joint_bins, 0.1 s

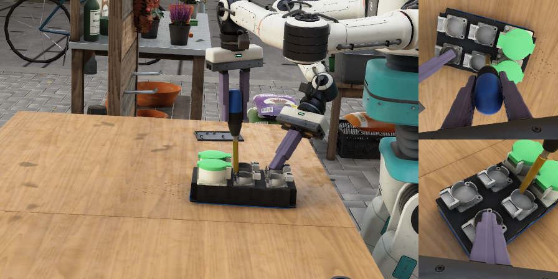R joints 83 6 -128 118 10 -54 -82, 349 117 827, 42 57 -71, 80 -60 0, 0. L joints 83 36 -81 97 90 -95 -1, 458 143 958, -6 -6 -100, 88 47 -8, 36. Torso joints 389. Base. Camera 337 1789 1363, 10 -96 -27, -99 -12 6

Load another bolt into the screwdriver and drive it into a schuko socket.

128 128 128 128 128 128 128 0 128 128 128 128 128 128 128 52 128 128 128 128
